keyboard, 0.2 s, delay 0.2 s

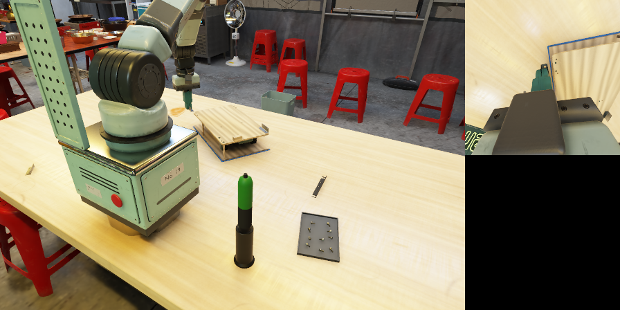R -180 469 1167, 0 100 0, 91 0 42, 0. Camera 579, 0 51 86, 100 1 0

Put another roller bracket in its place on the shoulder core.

> d10 f2 w4
